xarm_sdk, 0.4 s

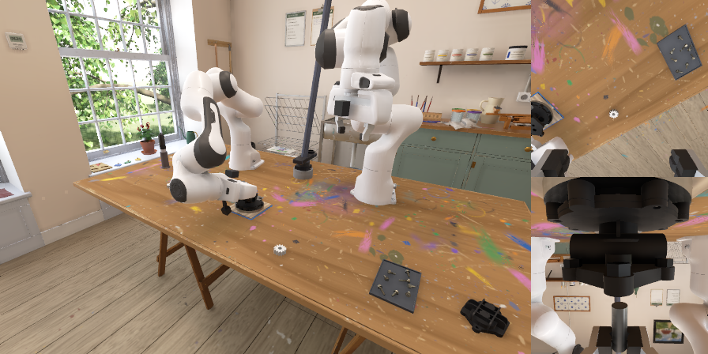R 464 -27 876, -96 3 -26, -3 -100 0, 11. L 450 346 1111, 0 0 -100, 57 82 0, 80. Camera 1137 532 1252, -77 -52 -37, -56 83 0
right.set_servo_cartesian([464.2, -27.2, 876.2, 179.0, 74.7, -2.7])
right.set_gripper_position(113)
left.set_servo_cartesian([449.6, 345.6, 1111.2, 179.8, 0.1, 145.1])
left.set_gripper_position(850)

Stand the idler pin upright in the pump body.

right.set_servo_cartesian([464.7, -27.5, 863.9, 179.1, 74.6, -2.7])
right.set_gripper_position(0)
left.set_servo_cartesian([449.5, 345.7, 1111.2, 179.8, 0.1, 145.1])
